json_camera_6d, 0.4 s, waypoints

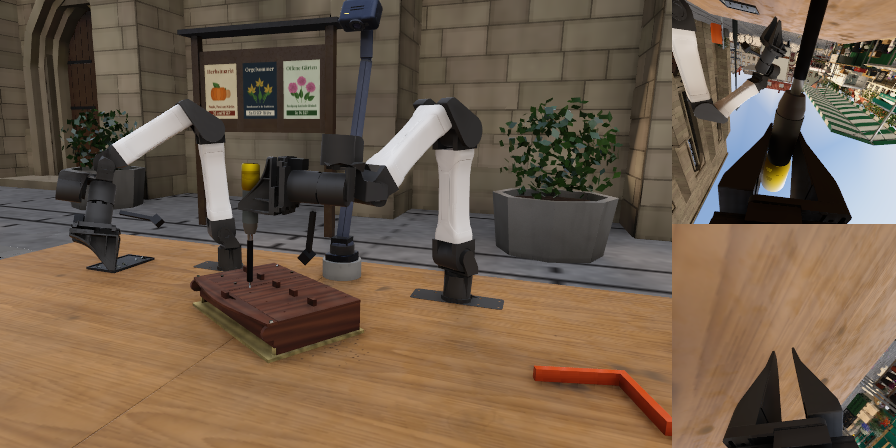R -514 97 1110, -1 96 -26, 34 -24 -91, 21. L -163 -34 893, -94 -10 32, -33 15 -93, 29. Camera 368, 1 -98 -19
{"right": {"position": [-0.514, 0.097, 1.110], "rotation": [0.939, 0.104, 0.328, 0.344, -0.244, -0.907], "gripper": 0.021}, "left": {"position": [-0.163, -0.034, 0.893], "rotation": [-0.048, 0.983, 0.175, -0.333, 0.149, -0.931], "gripper": 0.029}}

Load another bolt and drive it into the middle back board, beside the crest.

{"right": {"position": [-0.571, 0.095, 1.175], "rotation": [0.761, 0.119, 0.638, 0.643, -0.007, -0.766], "gripper": 0.021}, "left": {"position": [-0.163, -0.034, 0.893], "rotation": [-0.051, 0.984, 0.173, -0.333, 0.147, -0.931], "gripper": 0.024}}
